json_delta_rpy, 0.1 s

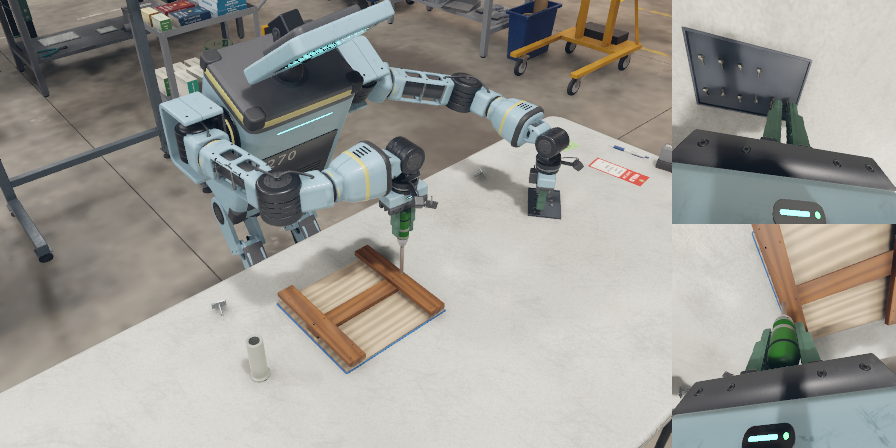R 454 69 182, 0 0 -100, -12 -99 0, 31. L 497 590 34, 0 0 -100, 61 -79 0, 8. Base. Camera 1340 -779 1122, -65 47 -60, 61 79 -4

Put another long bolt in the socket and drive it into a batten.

{"right": {"grip": 0.00}, "left": {"position": {"x": 0.7, "y": -0.8, "z": -3.6}, "rotation": {"roll": 0.0, "pitch": 0.0, "yaw": -0.2}}}
